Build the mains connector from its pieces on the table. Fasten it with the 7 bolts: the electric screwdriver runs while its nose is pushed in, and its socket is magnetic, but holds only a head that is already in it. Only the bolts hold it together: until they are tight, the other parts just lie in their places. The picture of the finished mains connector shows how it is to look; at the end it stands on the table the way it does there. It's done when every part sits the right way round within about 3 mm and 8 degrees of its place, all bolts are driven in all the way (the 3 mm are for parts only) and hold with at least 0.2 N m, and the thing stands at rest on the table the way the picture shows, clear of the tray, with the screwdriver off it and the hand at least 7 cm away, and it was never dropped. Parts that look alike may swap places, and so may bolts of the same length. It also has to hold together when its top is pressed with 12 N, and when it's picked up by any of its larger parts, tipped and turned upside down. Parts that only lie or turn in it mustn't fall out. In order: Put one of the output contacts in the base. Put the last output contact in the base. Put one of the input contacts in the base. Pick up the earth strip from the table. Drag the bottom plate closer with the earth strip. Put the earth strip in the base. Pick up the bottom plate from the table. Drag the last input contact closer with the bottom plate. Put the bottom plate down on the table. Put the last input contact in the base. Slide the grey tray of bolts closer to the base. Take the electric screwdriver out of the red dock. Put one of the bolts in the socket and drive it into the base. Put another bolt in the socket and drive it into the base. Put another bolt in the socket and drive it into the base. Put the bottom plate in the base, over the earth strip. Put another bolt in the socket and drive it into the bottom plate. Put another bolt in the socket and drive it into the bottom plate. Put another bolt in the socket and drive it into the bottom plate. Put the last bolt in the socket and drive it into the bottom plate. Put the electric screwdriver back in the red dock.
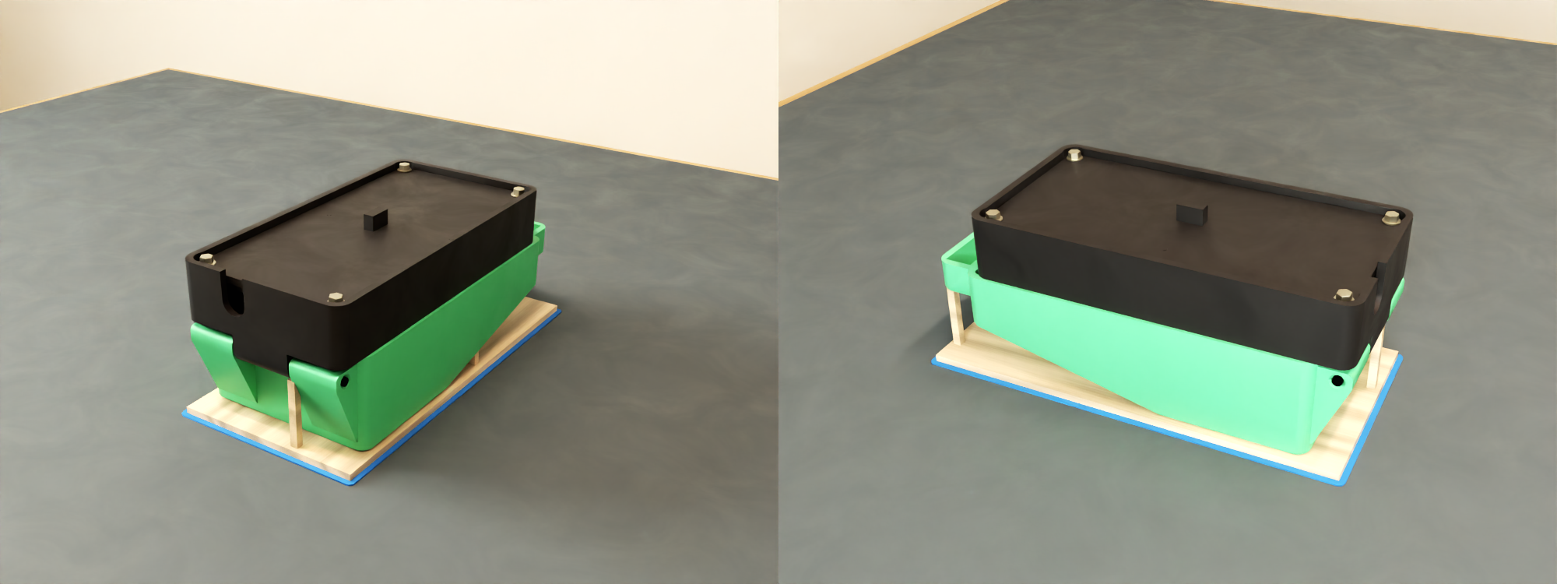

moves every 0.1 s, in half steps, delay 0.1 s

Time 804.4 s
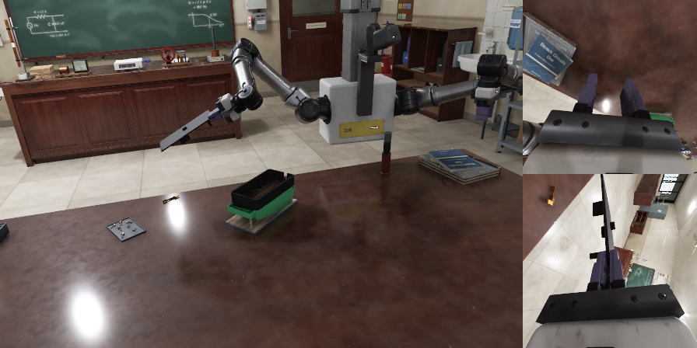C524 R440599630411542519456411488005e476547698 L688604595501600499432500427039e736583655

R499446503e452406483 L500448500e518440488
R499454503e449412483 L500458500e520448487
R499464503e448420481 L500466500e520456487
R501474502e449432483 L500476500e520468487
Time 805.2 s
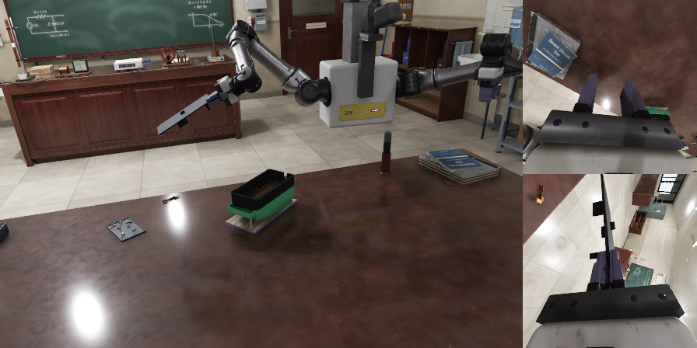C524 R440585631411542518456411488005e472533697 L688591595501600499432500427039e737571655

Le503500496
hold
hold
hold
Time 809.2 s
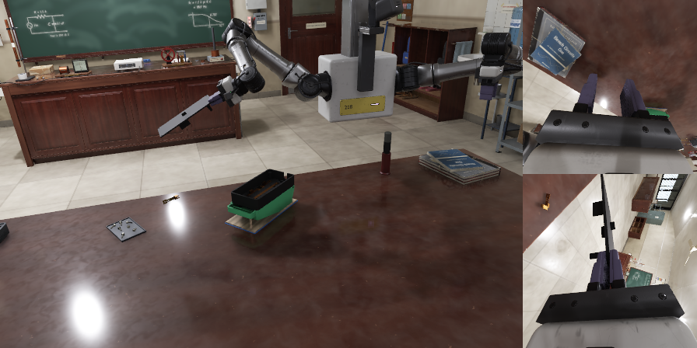C524 R444585625410542513456411486005e469531693 L693591603501600499436500423039e739571663

B474500551
B470500559
B467501566
B463503571
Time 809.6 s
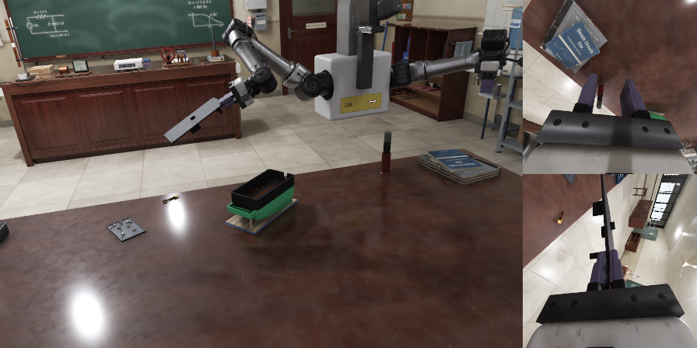C524 R456586613409542498459411479005e470531684 L705591631502600499449500414039e741571694

B461505575
B459508578
B458511581
B457513583
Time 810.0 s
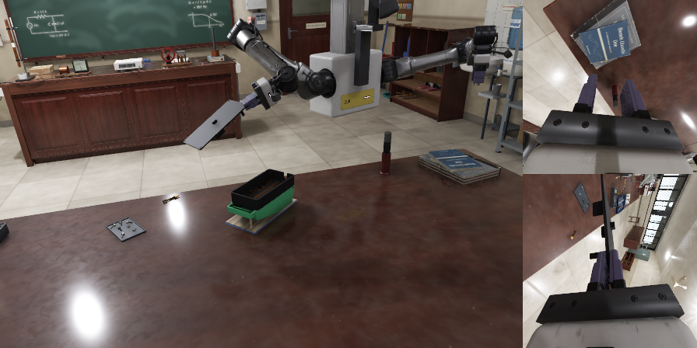C524 R482585600413542475466411469005e479531672 L719591681502600499473500404039e737571756

B457516584
B459519582
B462521580
B464522578
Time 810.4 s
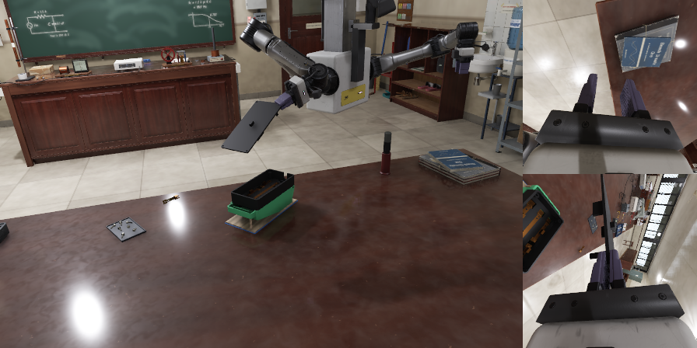C524 R510586597420542457473411463005e490531666 L724591726502600500494500400039e727571797

B468522575
B472522570
B476521564
B479520557
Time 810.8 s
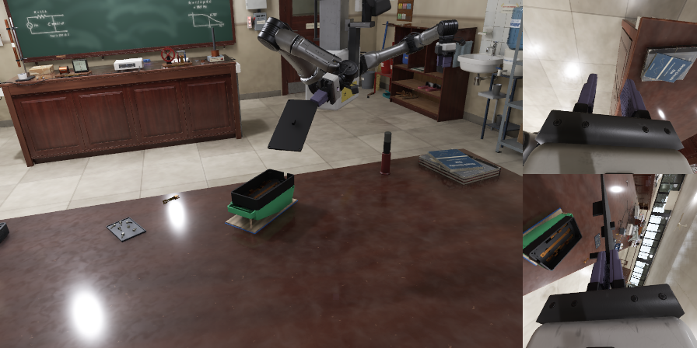C524 R542586600431542441482411458005e507531663 L723591773502600500516500401039e709571844

B483518550
B487516542
B490513534
B493509525
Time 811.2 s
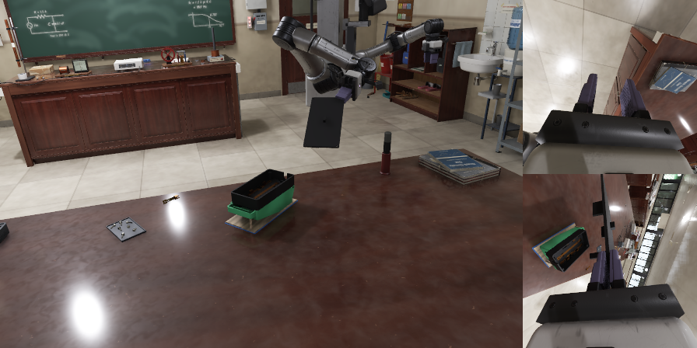C524 R564586605440542432488411456005e521531663 L719591802502600500530500404039e694571873

B496506515
B498502506
hold
hold
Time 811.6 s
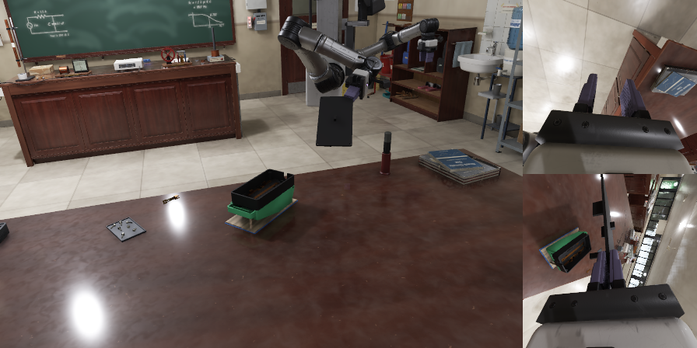C524 R570586607443542429490411455005e526531664 L717591810502600501533500406039e688571882

hold
hold
L500500500
hold
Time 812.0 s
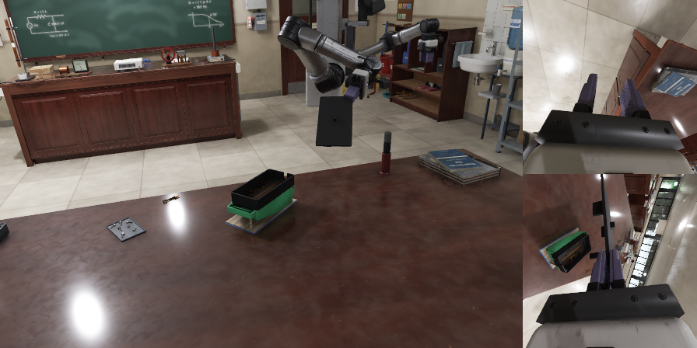C524 R570586607443542430490411455005e526531664 L717591810502600501533500406039e688571881

hold
hold
hold
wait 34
R499508498498498501500
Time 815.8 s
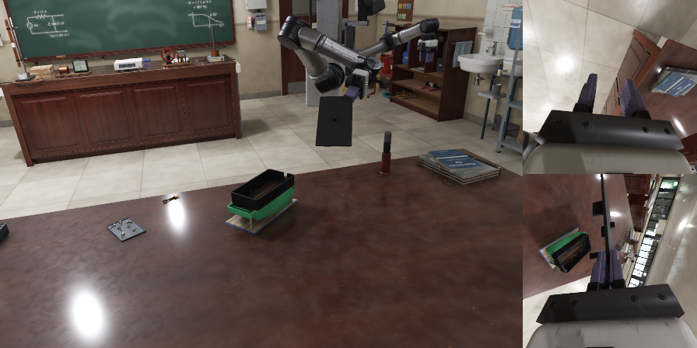C524 R570585607443542430490411455005e526531664 L717591810502600501533500406039e688571881

R497522495496496500500
R496546493493492499500
R494568490490488499500
R493586488490484499500
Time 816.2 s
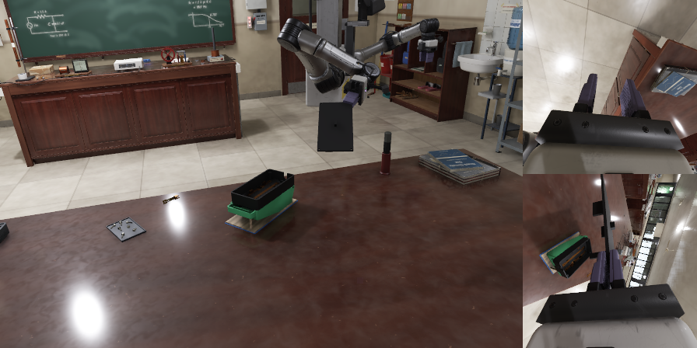C524 R569595605448539424491409459005e526535660 L717591810502600501533500406039e688571881

R492594486488484500500
R492598486488484500500
R492600486489484497500
R492600486489484497500
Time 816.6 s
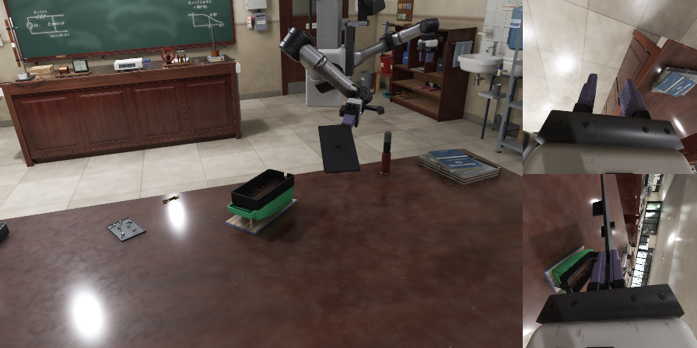C524 R567615602458533415495406466005e528544652 L717591810502600501533500406039e688571881

R492598486487484498500
R492596486487482498500
R493596488488482500500
R494598490488484500500
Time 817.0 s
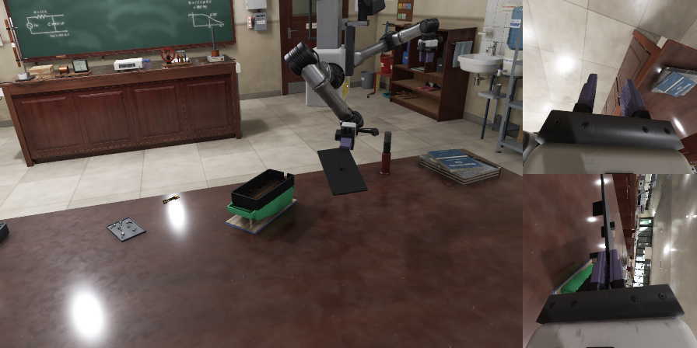C524 R566634599469527409497404473005e531554645 L717591810502600501533500406039e688571881

R496596489487486498500
R497592490490488499500
R497586495495492498500
R498578497497496499500
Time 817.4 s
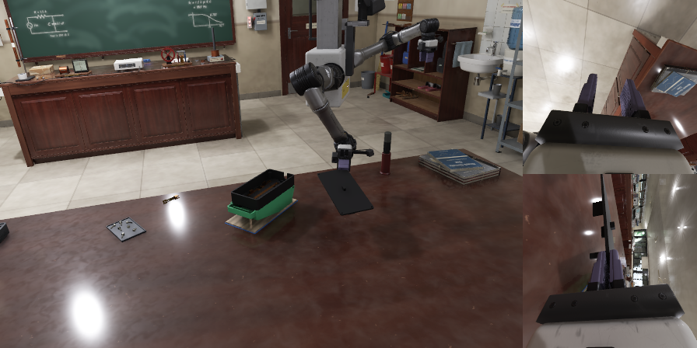C524 R565654597479520404498402480005e535571637 L717591810502600501533500406039e688571881

R499574498
R499566498498500501500
R500558500
R500544500
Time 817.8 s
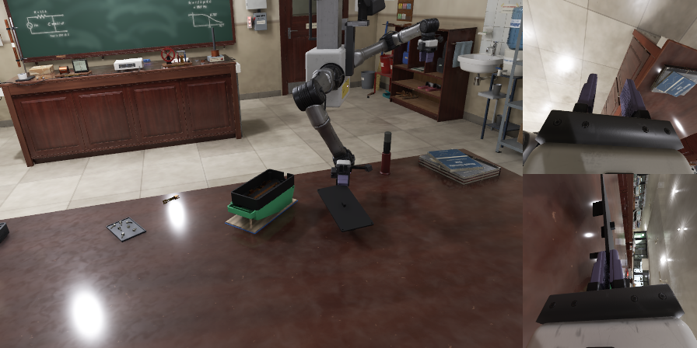C524 R565670597480519404498402480005e537586634 L717591810502600501533500406039e688571881

R500532500
R499520498
R499512498
R500506500
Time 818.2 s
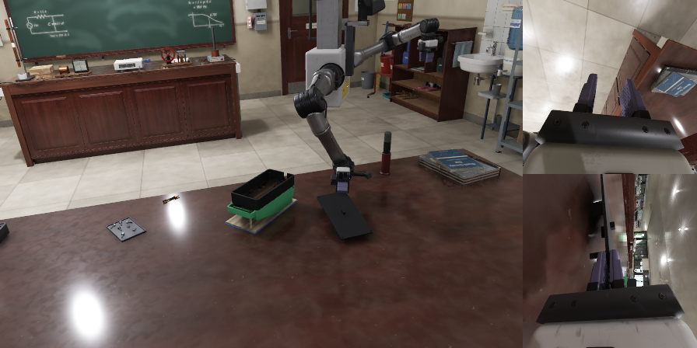C524 R565676597480520404499402480005e538594634 L717591810502600501533500406039e688571881

R502502499
hold
hold
hold
R500498500499498498500
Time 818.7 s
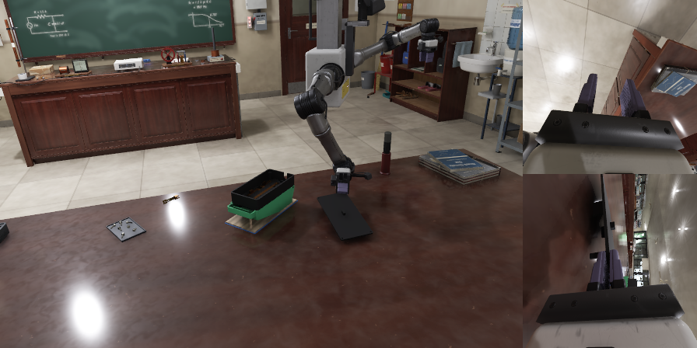C524 R565677597480519404499402480005e538595634 L717591810502600501533500406039e688571881

R500500500499498498514
R499500498500500500511
R497500499500500500525
R497500499
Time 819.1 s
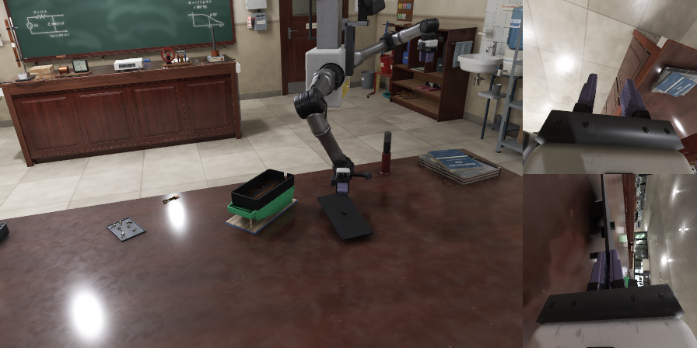C524 R565677597481520404498402480008e538594634 L717591810502600501533500406039e688571881

hold
hold
hold
hold
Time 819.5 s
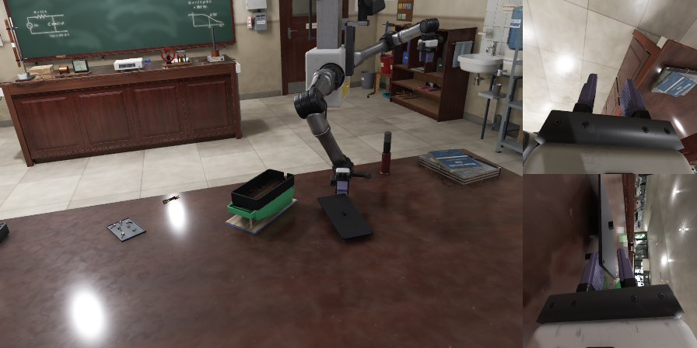C524 R565677597481520404498402480030e538594634 L717591810502600501533500406039e688571881

R500500500499500498514
hold
R500500500500500500500
hold
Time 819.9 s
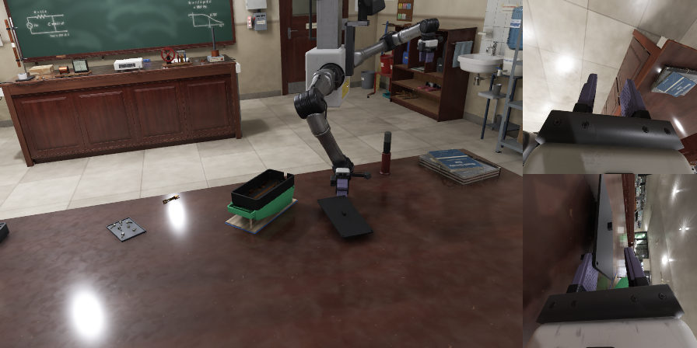C524 R565677597481519404497402481044e538594634 L717591810502600501533500406039e688571881

R500500500500500500514
hold
hold
hold
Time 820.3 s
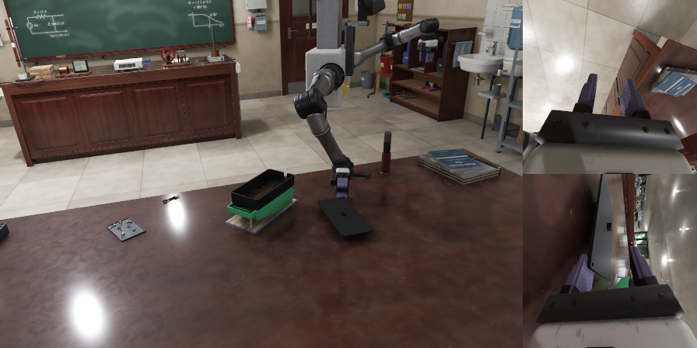C524 R565677597481519404497402481058e538594634 L717591810502600501533500406039e688571881

R500500500500500500512
hold
hold
hold
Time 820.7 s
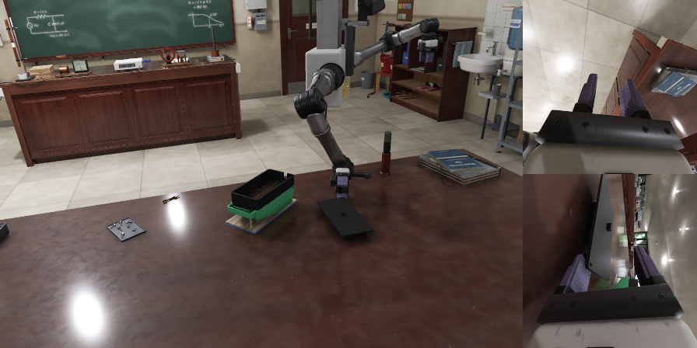C524 R565677597481519404497402481070e538594634 L717591810502600501533500406039e688571881

R500500500500500500512
hold
hold
hold
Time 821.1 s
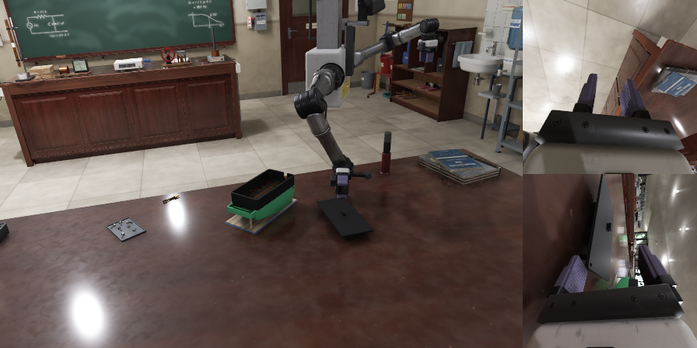C524 R565677597481519404497402481082e538594634 L717591810502600501533500406039e688571881

R500500500500500500505
hold
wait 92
R501500506
R503500514
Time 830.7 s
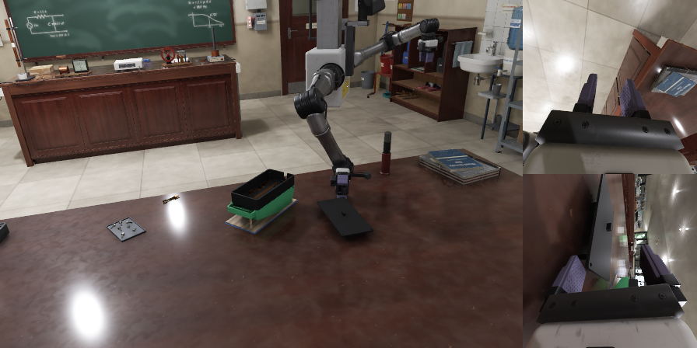C524 R565677597481519404497402481087e538594634 L717591810502600501533500406039e688571881

R506500527
R507498537500500500503
R507488542
R505472538500500500494
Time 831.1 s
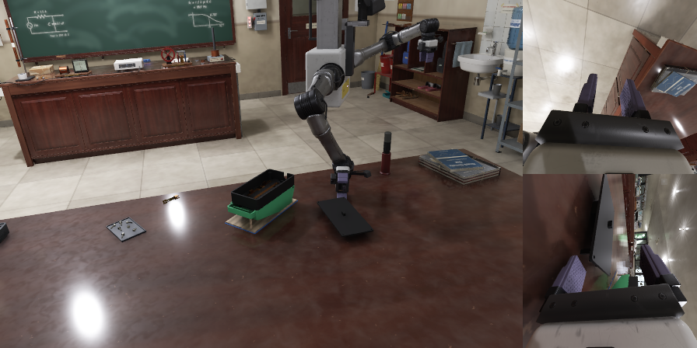C524 R566677602481520404497402481087e538595634 L717591809502600501533500406039e688571881

R505448529
R505428520498500501485
R504414516
R503410514500500500495
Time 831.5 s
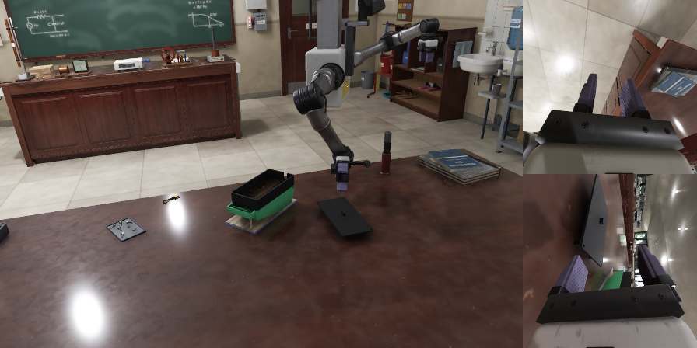C524 R567664609481519404498402481075e537584635 L717591810502600501533500406039e688571881

R503412514
R504418511
R502438508
R500458504
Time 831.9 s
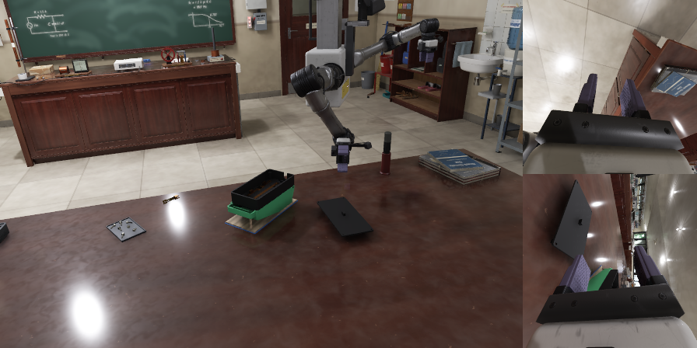C524 R568646612481520404498402480071e535568638 L717591809502600501533500406039e688571881

R499478503
R500492500500500500503
hold
hold
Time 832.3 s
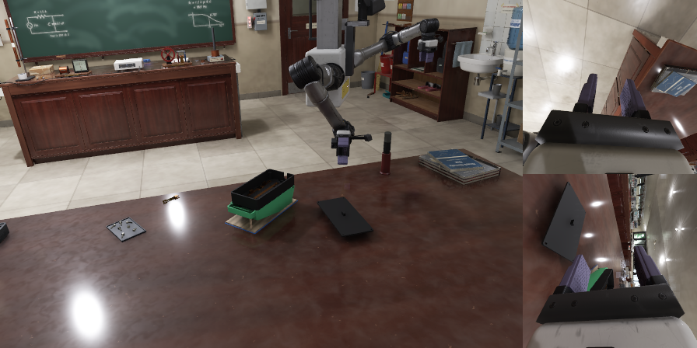C524 R568642613481520404498402480071e534565639 L717591810502600501533500406039e688571881

hold
R500500500500500500503
R500500500500500500496
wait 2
R500500500500500500505
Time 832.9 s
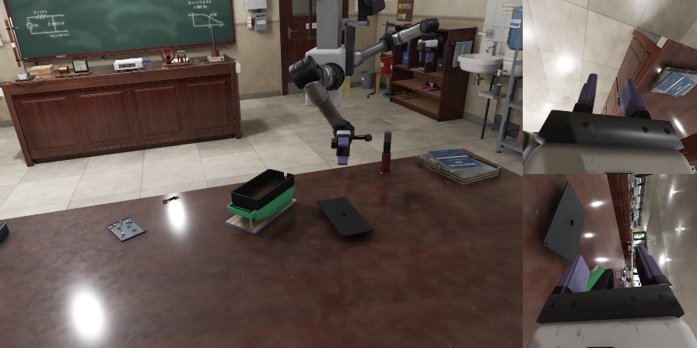C524 R568642613481520404498402480075e534565639 L717591810502600501533500406039e688571881

hold
hold
R501500502 B501500499
B502498495
B503495488
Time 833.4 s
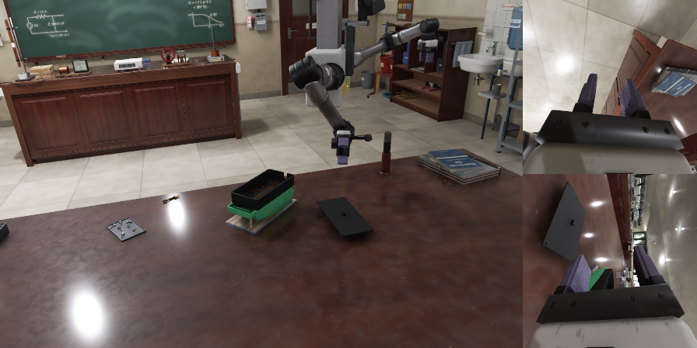C524 R568642613481520404498402480070e534565639 L717591809502600501533500406039e689571880

B505492479
B508489470
R501500497 B511485463
B514482456
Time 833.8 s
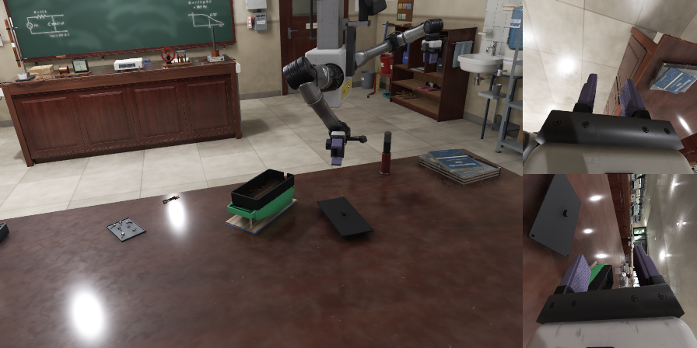C524 R559642610476520405497402480070e527566638 L719591798502600500528500404039e694571871

B517479449
B520477442
B523475437
B527474431
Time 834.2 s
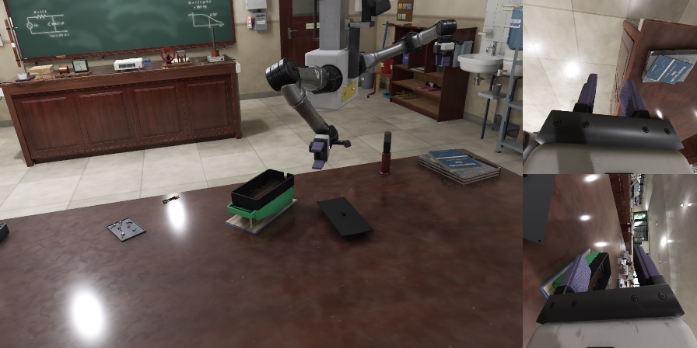C524 R537642605462520410494402481070e510566637 L723591767502600500513500401039e710571843

B531473427
B534473423
B537473420
B541474417
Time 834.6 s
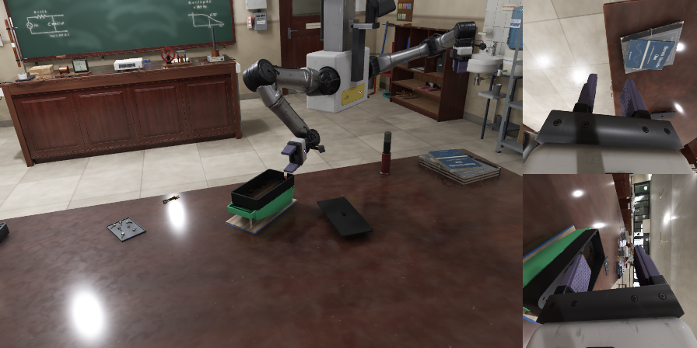C524 R508642601444520420490402483070e488566639 L724591721502600500492500400039e727571798

B544477415
B545479415
B546481415
B547485417
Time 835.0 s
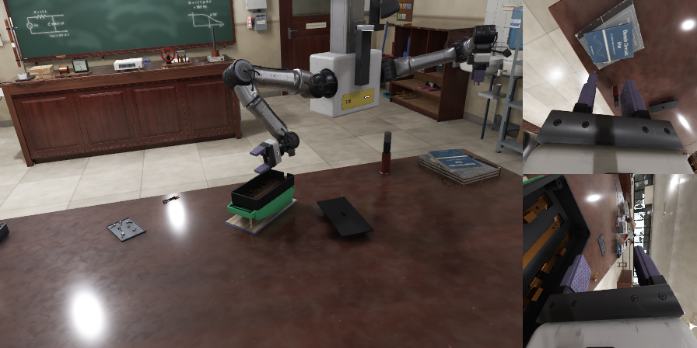C524 R479643605426520436486402486070e468565646 L718591667502600499468500405039e739571741

B546489418
B545492421
B543495424
B540497427
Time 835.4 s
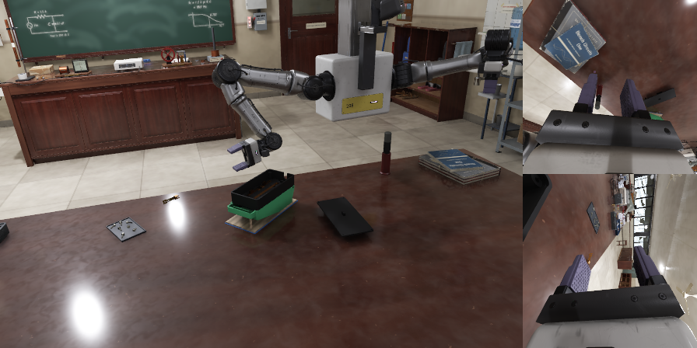C524 R457642616412520456483402490070e457565659 L703591619501600499446500416039e742571686

B537499432
B533502437
B529503443
B525503450
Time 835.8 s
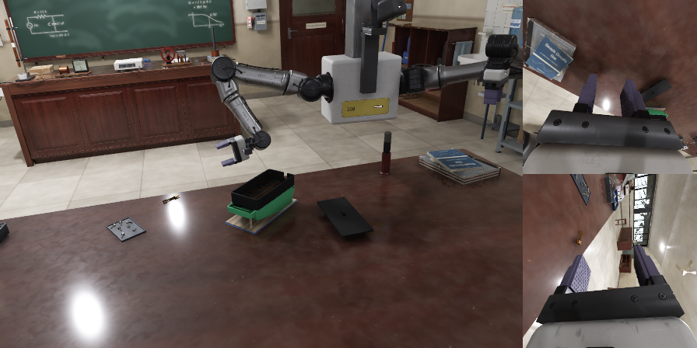C524 R444642631405520475481402494070e453566673 L686591583501600499430500429039e738571641

B522504457
B518504464
B513503472
B509503480
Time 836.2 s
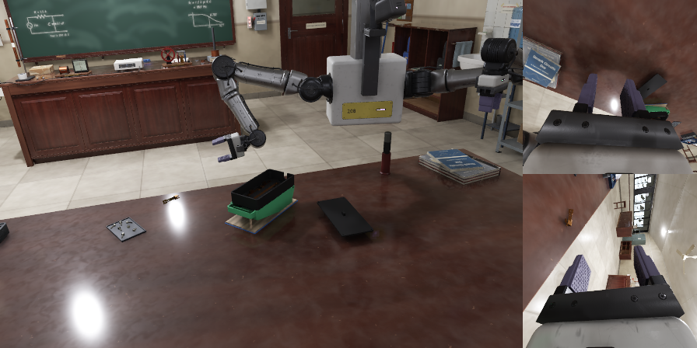C524 R439642643403520488481402496070e454566683 L673591564501600499421500439039e732571614

B505502488
hold
hold
hold
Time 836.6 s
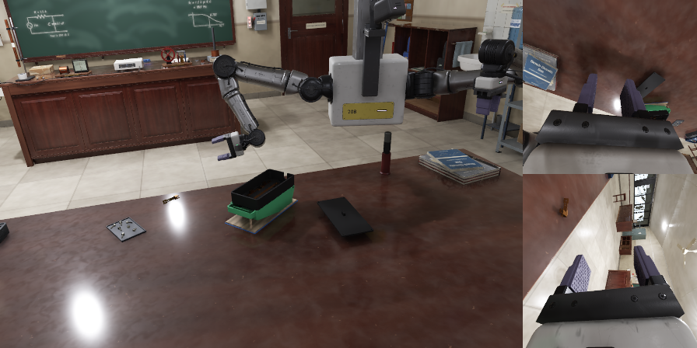C524 R439642648402520492480402497070e454566687 L669591558501600499418500442039e730571606

hold
hold
hold
hold
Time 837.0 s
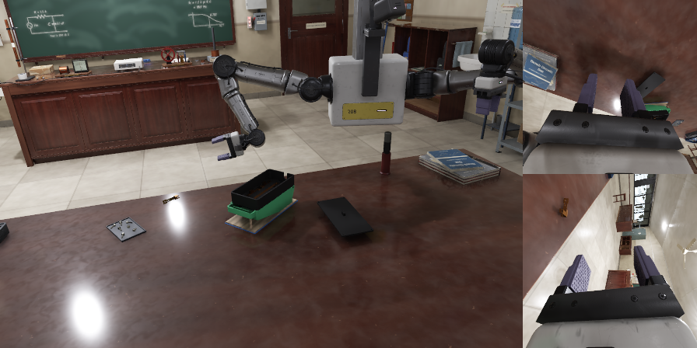C524 R438642648402520492480402497070e454566687 L669591559501600499418500442039e730571606

hold
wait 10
R497502499499502498500
R489506497497504495500
R478510494493506488503
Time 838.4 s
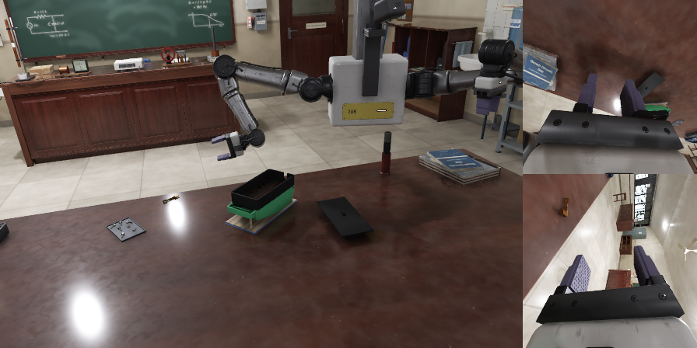C524 R438643647403521493479402498070e454566687 L669591559501600499418500442039e730571606

R467516491489510481500
R457522489486514476500
R454526487486516471495
R453526485485516469493
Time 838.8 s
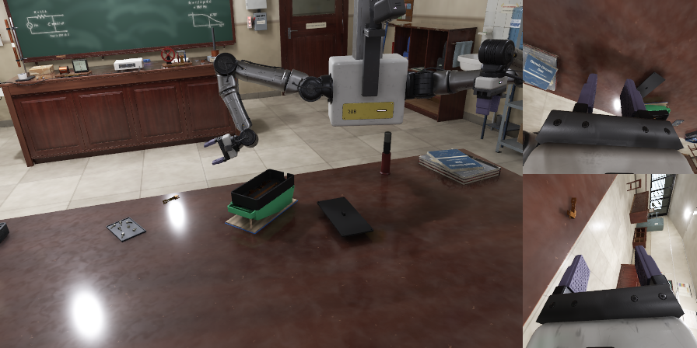C524 R430647645406534498466406508073e455564689 L669591559501600499418500442039e730571606

R453526485485516469500
R452526488486516471500
R453526485484516472500
R453526485483516470500
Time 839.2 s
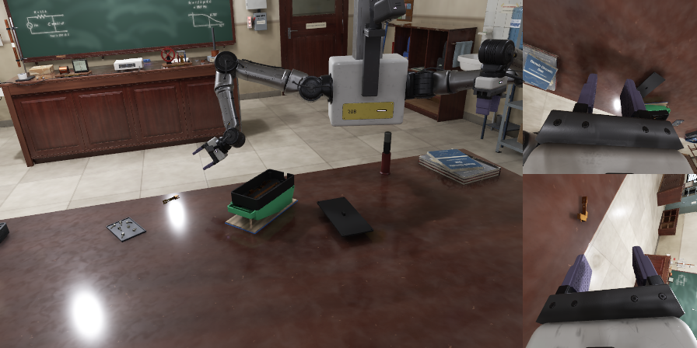C524 R420653643416554505448418522066e456563691 L669591559501600499418500442039e730571606

R454524484483514470500
R454524484486514471496
R454526484486516471500
R454526484485516469495
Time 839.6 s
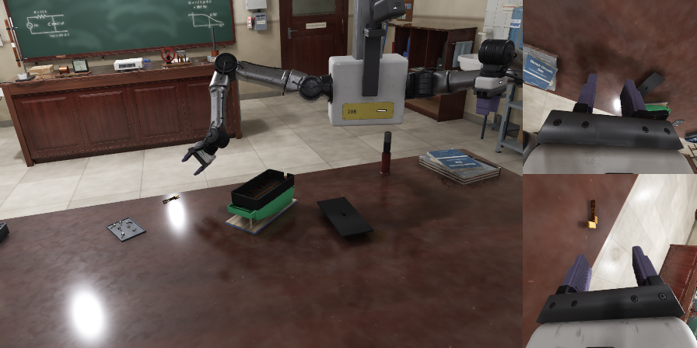C524 R410658639430571506435434538066e455565691 L669591559501600499418500442039e730571606

R454524482483516470505
R454524482484516472500
R454524484484516472500
R454522484484516472497
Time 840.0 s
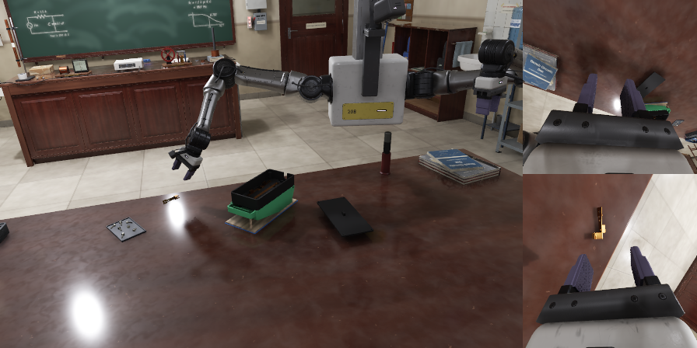C524 R400664635448585505429454553061e453570689 L669591559501600499418500442039e730571606

R454522484484516472500
R456524483486516471500
R456526483486516471500
R461530483486514476500
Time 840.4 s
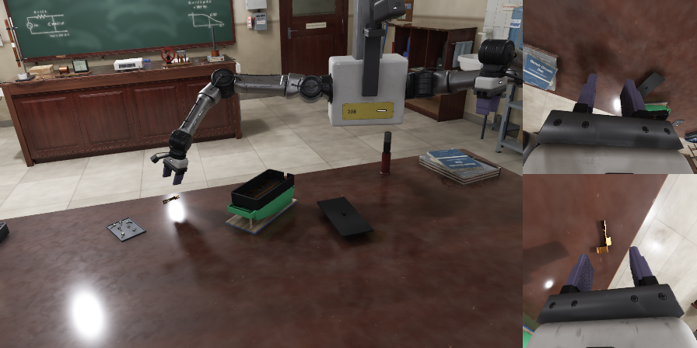C524 R391669632468595500428476565058e451580686 L669591559501600499418500442039e730571606

R470534487489510481500
R480536493493506488503
R491532496496504493500
R497524499
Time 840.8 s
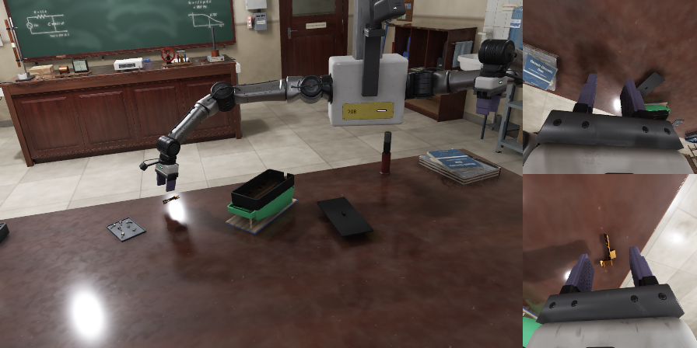C524 R385676629481598495430490571058e450593679 L669591558501600499418500442039e730571606

hold
R501502502501500502503
R500500500501500502495
hold
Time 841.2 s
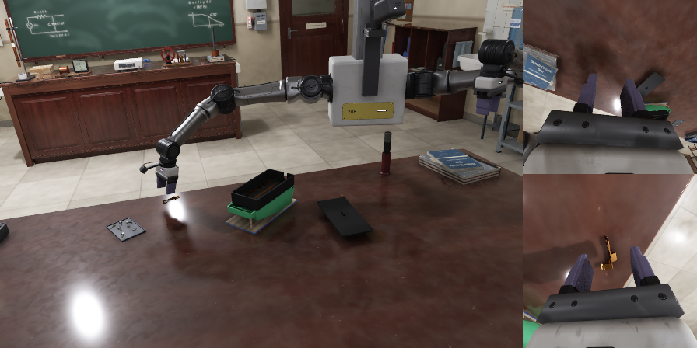C524 R385678629481598495431490571061e451595678 L669591559501600499418500442039e730571606

R500500500
R500498500498500501505
hold
hold
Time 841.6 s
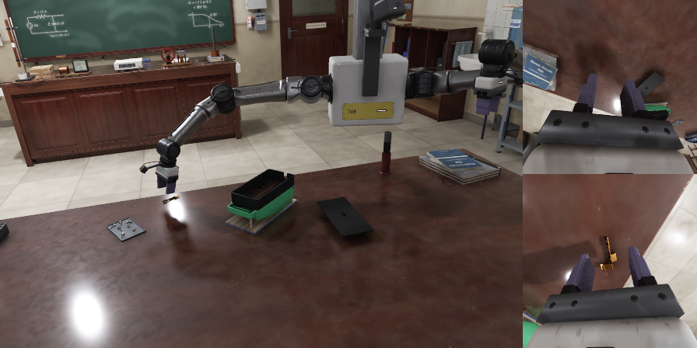C524 R385678629480598494431490572056e451595678 L669591559501600499418500442039e730571606

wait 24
R500500500500500500495
R499504498
R495508496500500500481
R491514489
